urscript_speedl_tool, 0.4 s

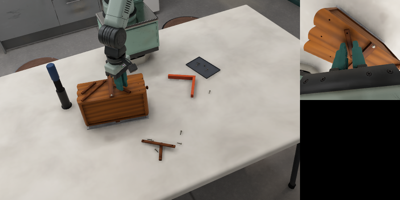R -169 742 837, 0 100 1, -57 0 -82, 16. Camera 920, -5 70 71, 100 8 0

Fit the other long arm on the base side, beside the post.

speedl(in_tool([0.056, 0.023, -0.076, -0.01, 0.00, -1.09]), a=5)
rq_move(104)
